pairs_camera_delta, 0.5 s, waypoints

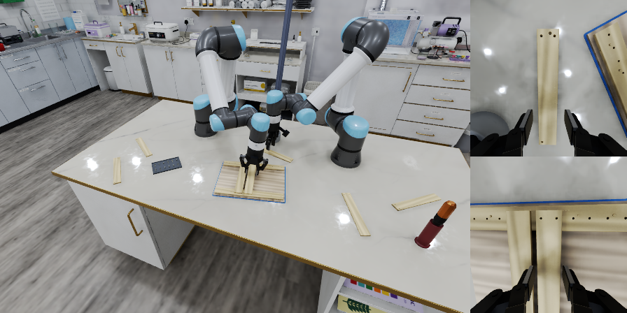R 81 69 1170, -9 78 62, 98 17 -7, 42. L 195 -67 1322, 3 80 60, -61 49 -62, 48. Camera 805, -3 -80 -60

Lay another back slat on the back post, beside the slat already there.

R: position x=+0 y=+0 z=+0 | L: position x=+2 y=+26 z=+21 rotation rx=+0.0 ry=-0.1 rz=+0.1
